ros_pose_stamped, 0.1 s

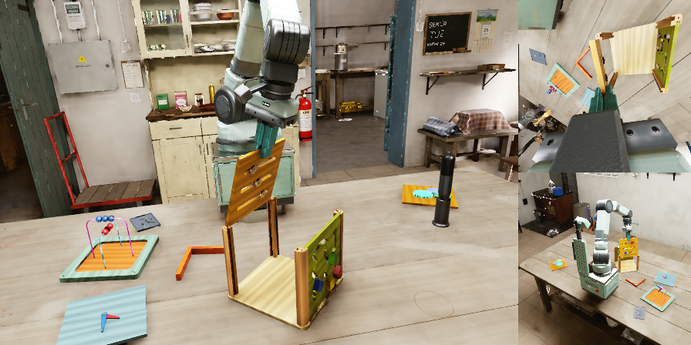R 415 -24 336, -21 -21 -96, 66 69 -29, 6. Camera 1130 -139 536, -94 14 -33, 16 98 -6
pose: {position: {x: 0.4148, y: -0.0238, z: 0.3357}, orientation: {x: -0.371, y: -0.917, z: 0.137, w: 0.057}}
gripper: {position: 0.0064}

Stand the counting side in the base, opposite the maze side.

pose: {position: {x: 0.4078, y: -0.0311, z: 0.3380}, orientation: {x: -0.368, y: -0.923, z: 0.101, w: 0.042}}
gripper: {position: 0.0000}
